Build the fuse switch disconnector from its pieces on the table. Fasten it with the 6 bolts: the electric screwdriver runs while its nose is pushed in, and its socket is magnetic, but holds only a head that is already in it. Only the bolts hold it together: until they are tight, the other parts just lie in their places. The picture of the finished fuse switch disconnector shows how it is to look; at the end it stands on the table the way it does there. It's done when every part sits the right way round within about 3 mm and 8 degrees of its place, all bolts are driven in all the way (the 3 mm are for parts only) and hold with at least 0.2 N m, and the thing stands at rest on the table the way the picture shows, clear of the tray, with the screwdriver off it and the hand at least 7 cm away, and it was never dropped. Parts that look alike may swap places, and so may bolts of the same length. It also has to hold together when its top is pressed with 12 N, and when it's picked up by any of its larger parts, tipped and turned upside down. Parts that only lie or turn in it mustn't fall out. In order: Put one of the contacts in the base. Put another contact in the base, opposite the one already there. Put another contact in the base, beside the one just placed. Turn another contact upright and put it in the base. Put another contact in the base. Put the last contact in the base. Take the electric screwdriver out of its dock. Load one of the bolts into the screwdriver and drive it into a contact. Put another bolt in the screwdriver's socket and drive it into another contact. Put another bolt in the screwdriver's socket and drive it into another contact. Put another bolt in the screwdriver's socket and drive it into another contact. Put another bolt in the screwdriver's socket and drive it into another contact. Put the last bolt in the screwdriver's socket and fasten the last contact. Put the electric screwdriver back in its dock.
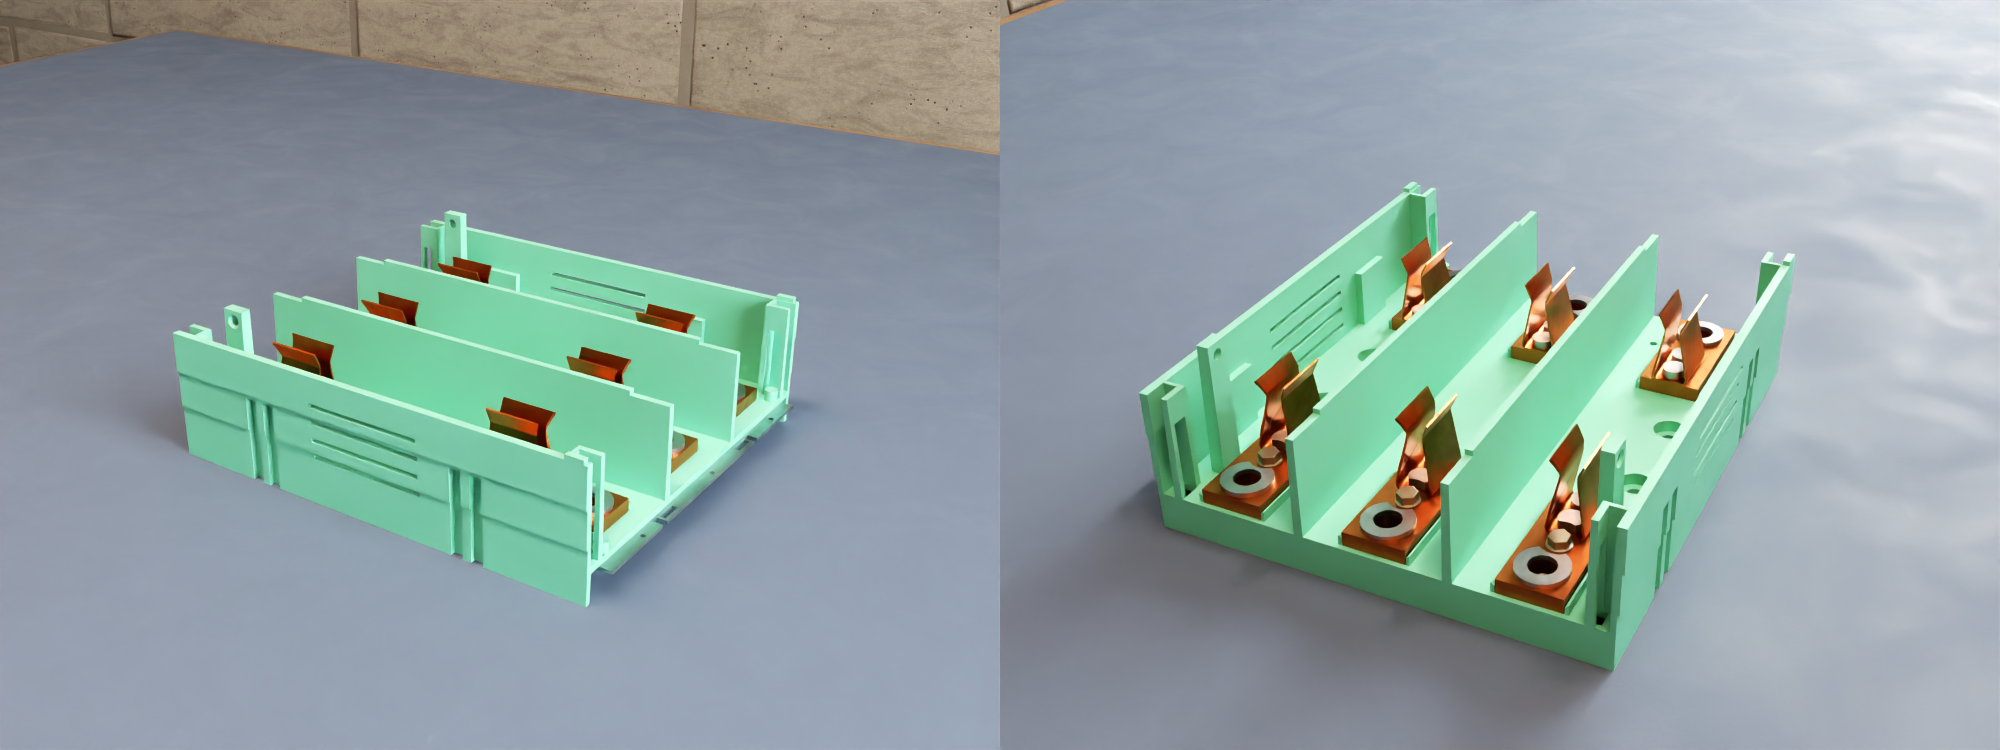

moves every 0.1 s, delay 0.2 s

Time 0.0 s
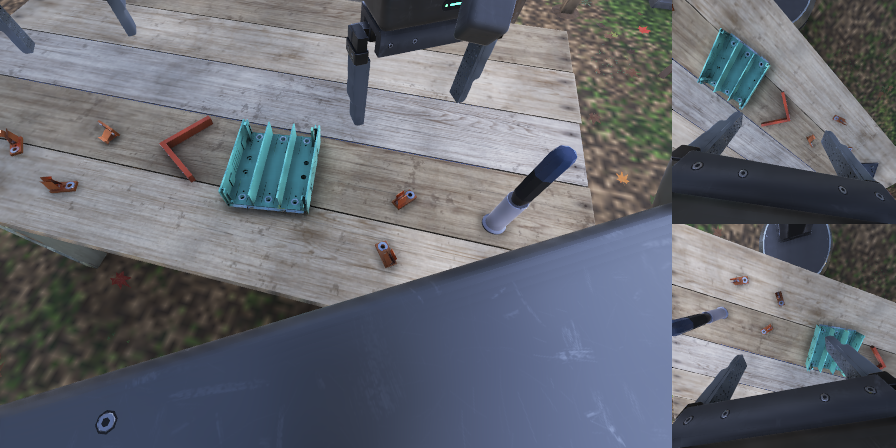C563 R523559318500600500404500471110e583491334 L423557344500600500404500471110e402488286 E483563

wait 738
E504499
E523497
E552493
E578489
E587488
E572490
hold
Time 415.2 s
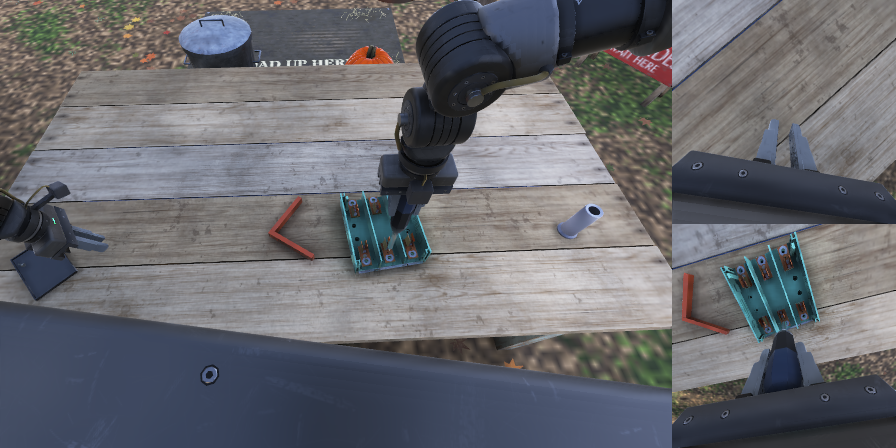C560 R534618327500600500600500504033e588522321 L369656327527594519563498422016e346552264 E507560

L441507500491499513500e507512522
L440507500492500512500
L442507499494500510500
L447509499496500507500
L457513499497500505500
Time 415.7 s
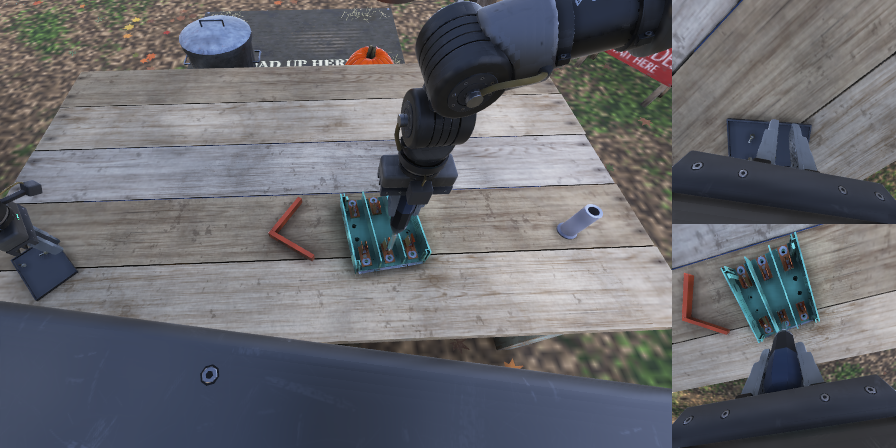C560 R534619327500600500600500504033e588523321 L337659326506600504564499424016e349557273 E507560

L467516500
L481516501
L491512501
L499507501
hold
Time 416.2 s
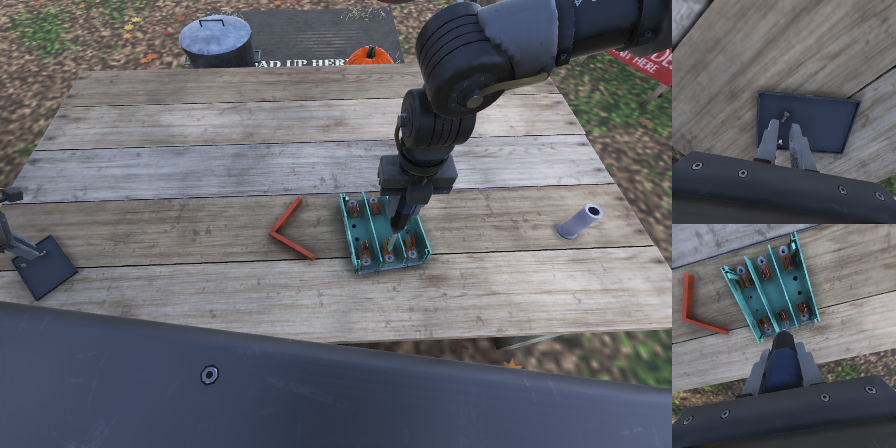C560 R534619327500600500600500504033e588523321 L321665326501600500565499424016e354565284 E507560

hold
hold
hold
hold
hold
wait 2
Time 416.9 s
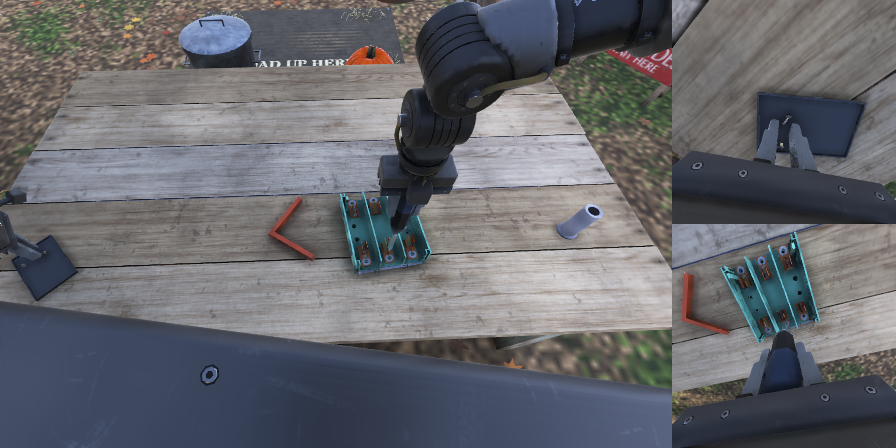C560 R534619327500600500600500504033e588523321 L321667326500600500565500424016e355567285 E507560

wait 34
R501501500 L500502500500501500500
R501505501 L500507499500502500500
R501509501 L500510499500503500500
R500510501 L500509499
R499509501 L500506500500502500500
R499507500
R500504500 L500501500
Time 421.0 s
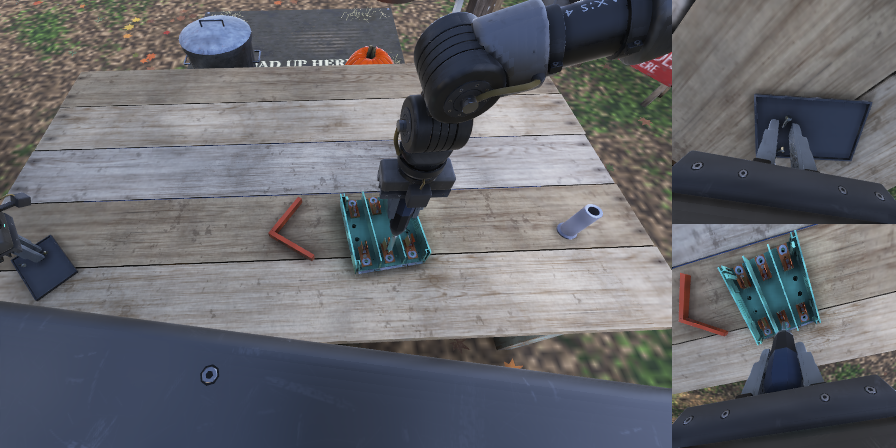C560 R534622327500600500600500504033e588525321 L321670326500600500562500422016e356569286 E507560

R502501500
hold
R500499500
R499499500 L500500500500500500484
R500499501
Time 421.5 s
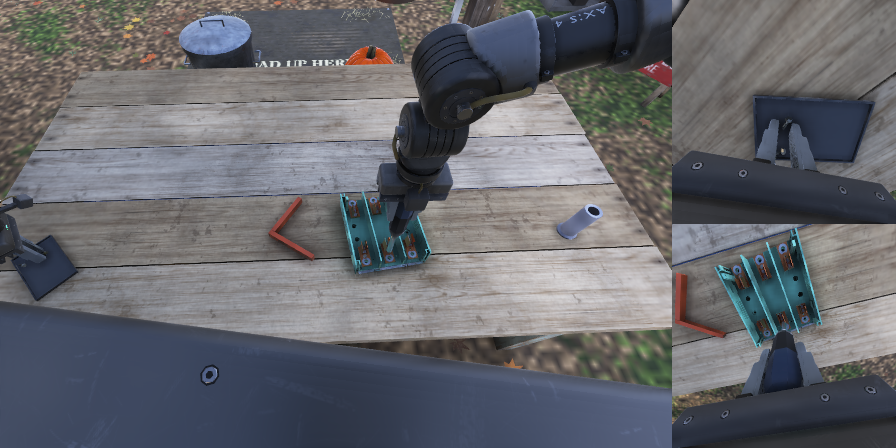C560 R534624328500600500600500504033e588527322 L321671326500600500562500421016e357570287 E507560

R501500501
R501500500 L501500499
R500500499
hold
hold
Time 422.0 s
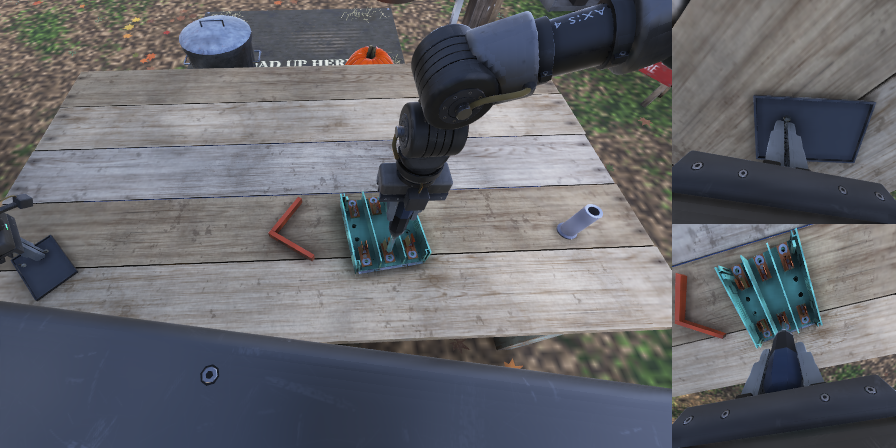C560 R534625328500600499600500504033e588528322 L321670326500600500562500421003e357570287 E507560

hold
R500499500
Re509526502
R500501500
R501505499
R500505500
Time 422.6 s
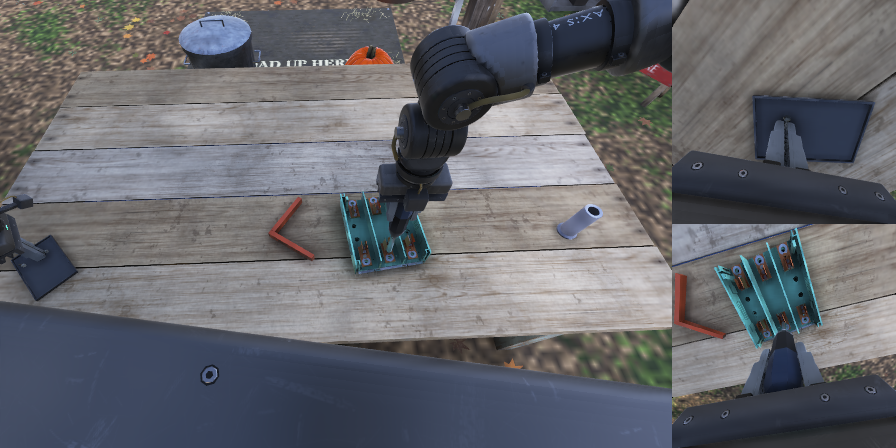C560 R534625328500600500600500504033e589530322 L321670326500600500562500421003e357569286 E507560

hold
hold
hold
hold
hold
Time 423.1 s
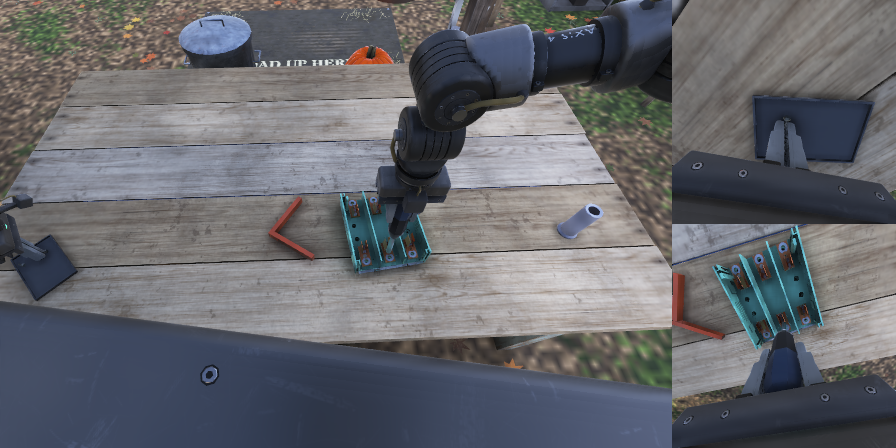C560 R534626328500600500600500504033e590535323 L321670326500600500562500421003e356569286 E507560

R500502500
hold
R500503500
L500497500
R501503500 L501491500
R501503499 L505484500
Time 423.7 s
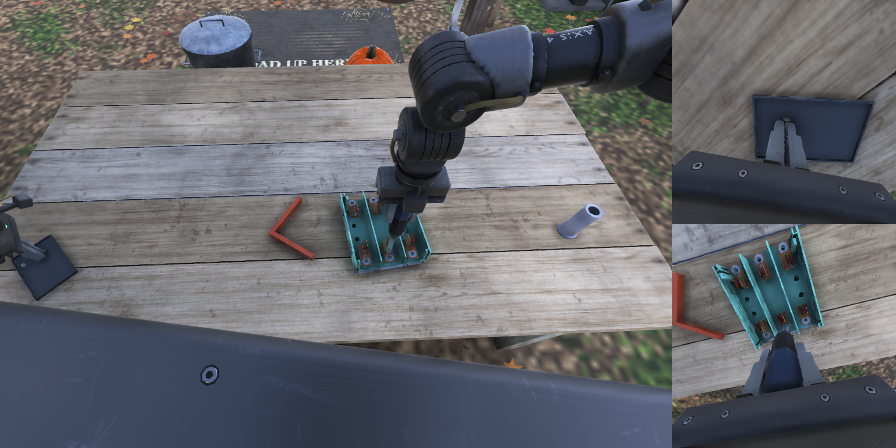C560 R534626328500600500600500504033e590535323 L321670326500600500562500421003e356569286 E507560

R501504499 L513478500501500499500
L527478500502500498500
L542481501503500496500
R500503500 L554486502504500493500
L559491503506501490500
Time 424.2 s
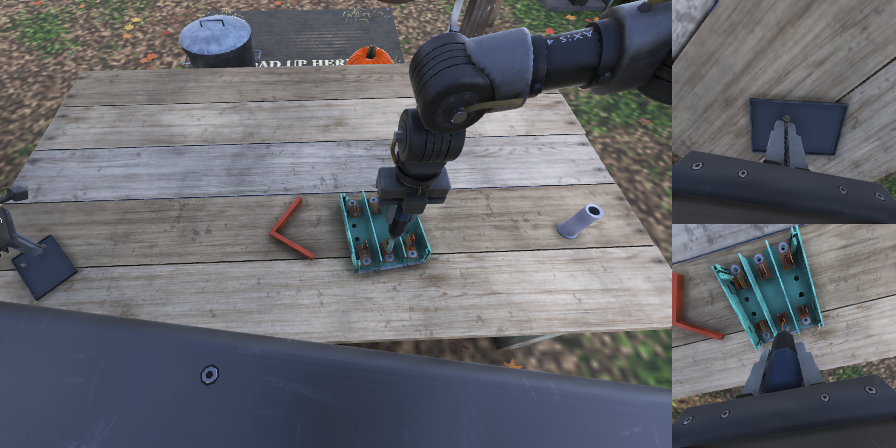C560 R534627328500600500600500504033e590536323 L327662326501600502562500421003e352563280 E507560

R500504500 L560495503508501488500
L562497503509501486500
L562496502510500485500
L563495502510500485500
R501504500 L564495501510501485500
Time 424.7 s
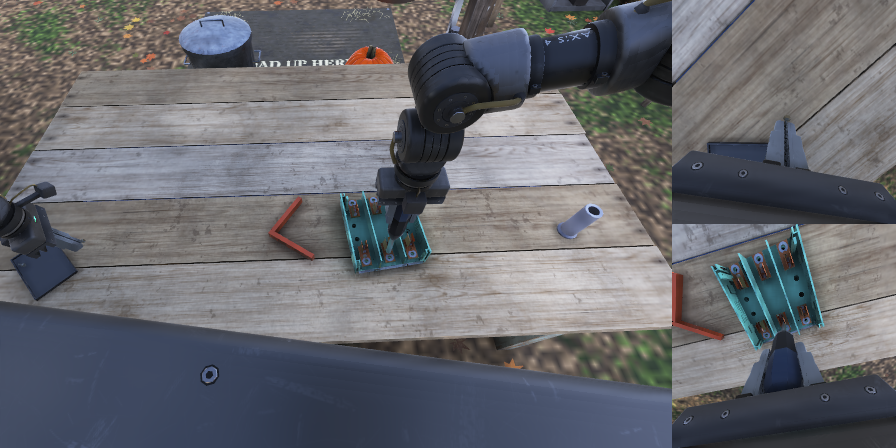C560 R534627328500600500600500504033e590536323 L355658328518598513561499421003e348555269 E507560

L564495500510501485500
L563495499510501485500
L563494499510500485500
R500504499 L564493500511500486500
L564492502511500486500
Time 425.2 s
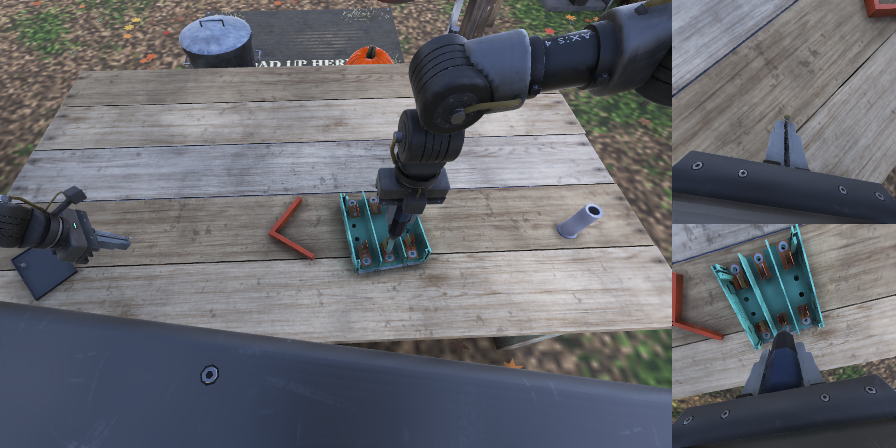C560 R534627328500600500600500504033e590536323 L385656328540587528560498420003e346552264 E507560

L564492504510501486500
L561493504510501486500
R500504500 L560494503510501486500e506520514
L562496502510500486500
L563496503511500486500
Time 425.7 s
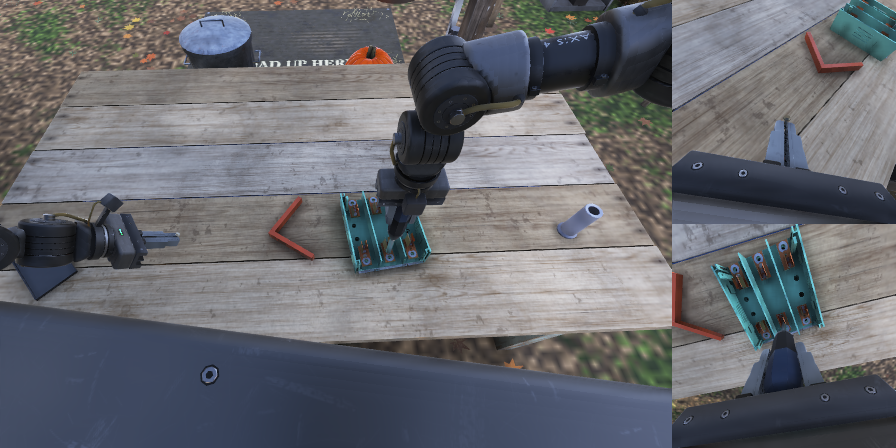C560 R534628328500600500600500504033e590537323 L415652329558571541559499419003e347557266 E507560

R501504500 L564496501510500486500
L562493501510500486500e515539518
L561491501510500486500
L560491502511500487500
L559493501510500487500
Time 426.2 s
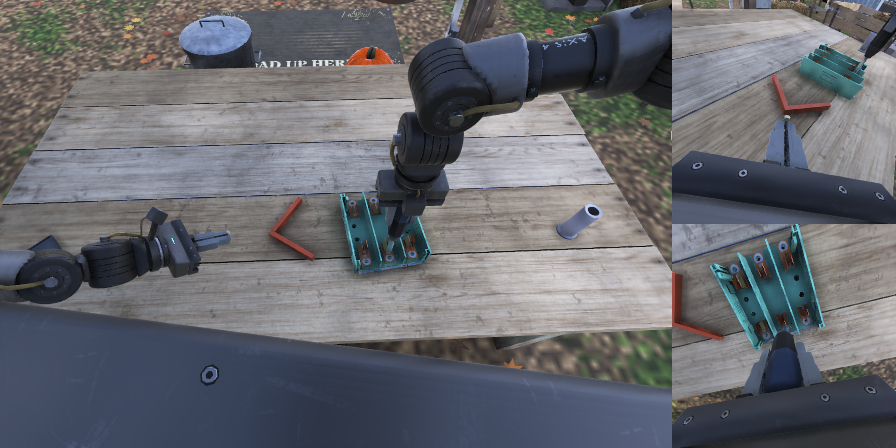C560 R534628328500600500600500504033e590537323 L445650330572548551558499419003e352572274 E507560

R500504500 L560494501510500487500
L560495501509500488500
L558495502507500491500
L556497504504500494500e537537516
L551498508503500496500
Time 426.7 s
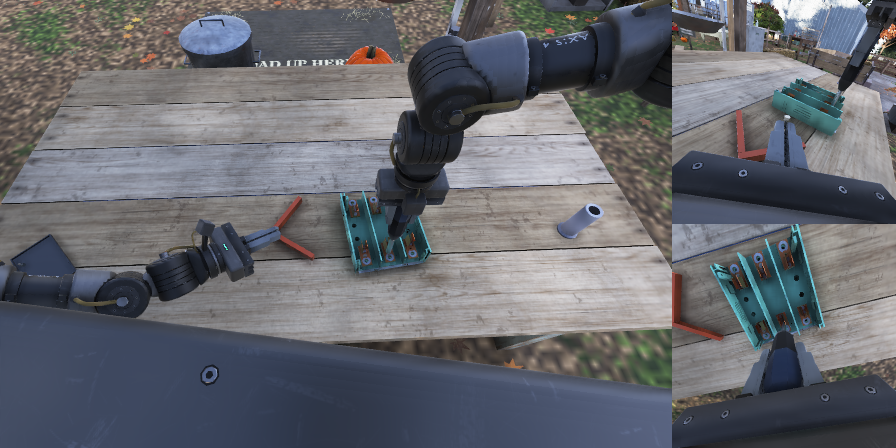C560 R534628328500600500600500504033e590537323 L473646330579524556558500418003e365594280 E507560

R501504500 L542501512
L532503512
L521503509
L510502505
R500504499 L503501502
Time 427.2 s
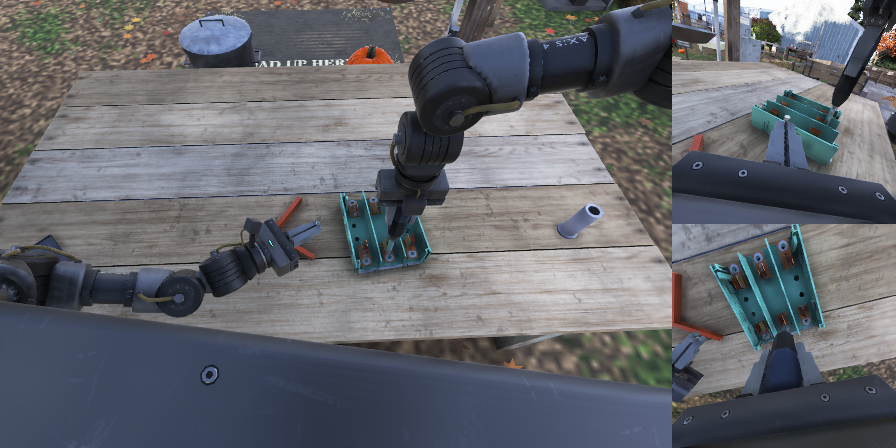C560 R534628328500600500600500504033e590537323 L494646335580518557558500418003e381608287 E507560

hold
hold
hold
hold
hold
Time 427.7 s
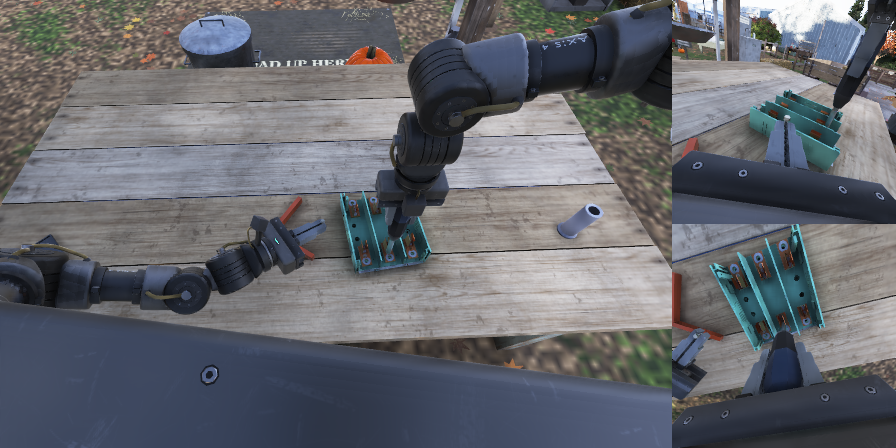C560 R534628328500600500600500504033e590537323 L496647336580518557558500418003e383610289 E507560

R500504500
R500503500
R500498499e499495500
R500490499e498483498
R500476499e497468496
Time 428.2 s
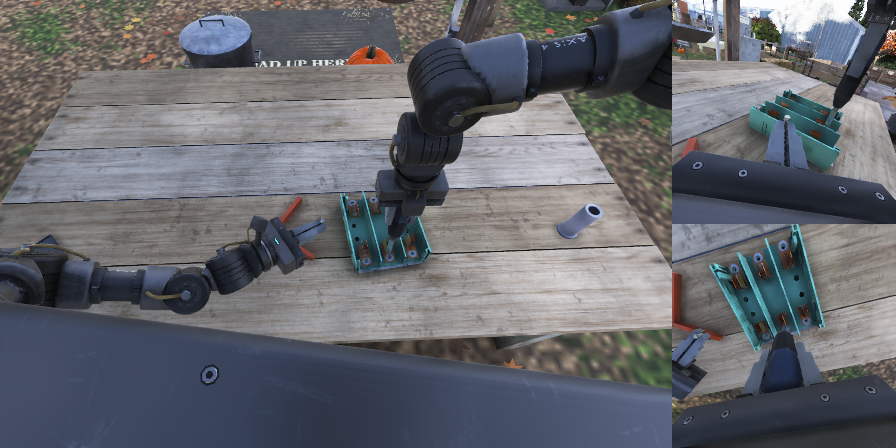C560 R534628328500600500600500504033e590537323 L496647335580518557558500418003e383610289 E507560

R498462499e496455492
R495455500
R491463500 L500500499
R479469505
R466475509e467481500
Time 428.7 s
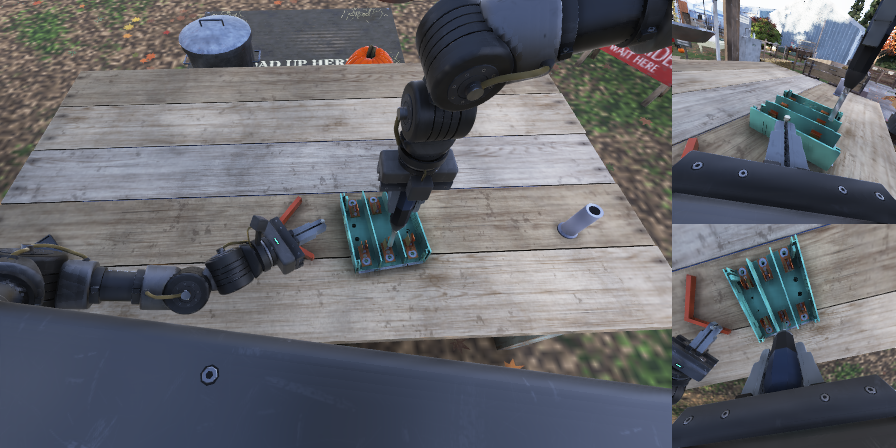C560 R533616327500600500600500504033e588523321 L496647335580518557558500418003e383610288 E507560

R452478510
R445480509
R444483507
R448485507
R456488506
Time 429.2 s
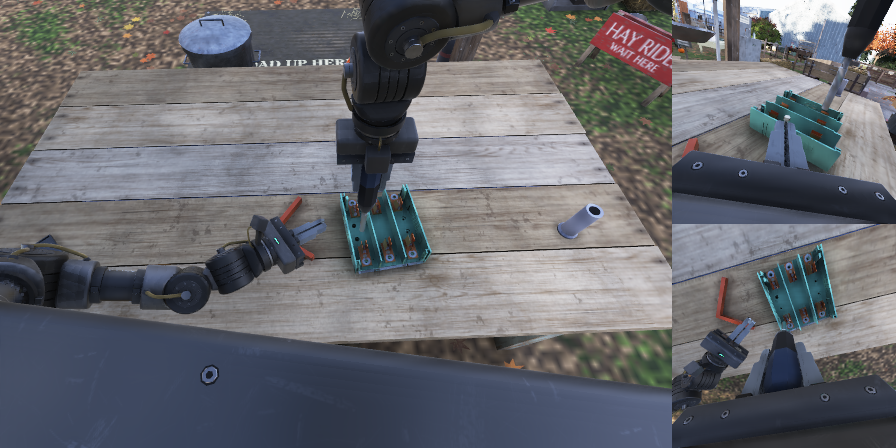C560 R514604331501600499600499504033e573514320 L496646335580518557558500418003e383610288 E507560

R464489506
R475492504
R485493502
R493496501
hold
